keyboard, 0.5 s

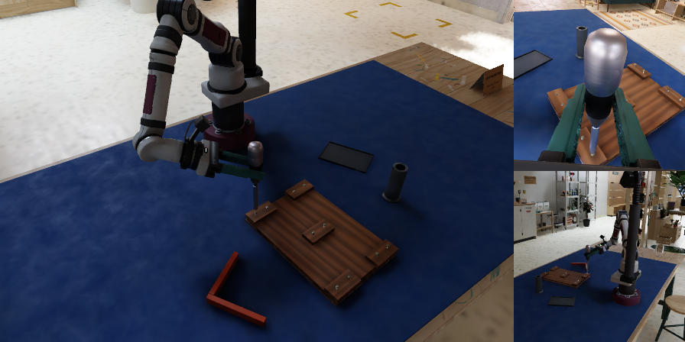R 7 568 668, 94 33 7, 7 0 -100, 29. Camera 741, 0 65 76, 100 -1 0

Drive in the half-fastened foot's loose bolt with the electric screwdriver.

> f12 x29
